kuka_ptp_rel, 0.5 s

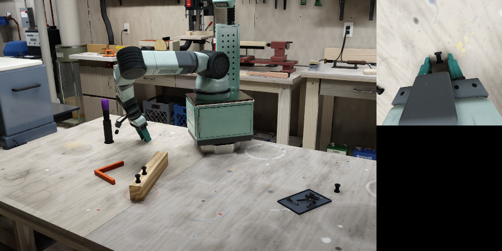R joints 66 80 -54 118 71 47 82, -170 -320 21, -15 34 -93, 92 38 0, 42. Camera 1541 -449 627, -93 19 -31, 21 98 -3

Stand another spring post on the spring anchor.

PTP_REL {A1 0.18, A2 0.18, A3 0.24, A4 -0.06, A5 0.25, A6 -0.22, A7 -0.18}
GRIP(2.2)
